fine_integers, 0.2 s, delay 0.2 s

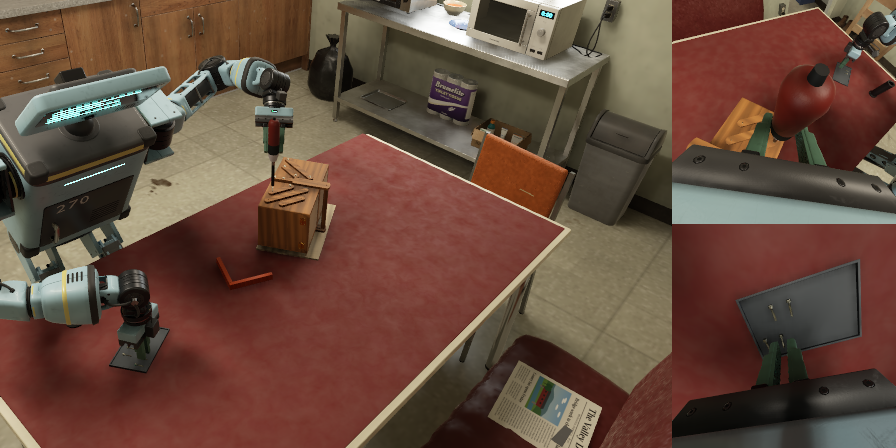R 540 -127 29, 1 0 -100, -50 87 0, 11. L 375 449 329, 53 -49 -69, -68 -73 0, 33. Base. Camera 1482 -586 1174, -51 63 -59, 73 68 8
53955,-12694,2920,-8049,30311,-35,1082,37474,44891,32856,24682,-9673,10560,3260,0,0,0

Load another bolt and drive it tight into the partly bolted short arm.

54081,-12777,2476,-8167,30283,-44,1082,37319,44922,32515,24685,-9667,10591,2262,-2,-1,0
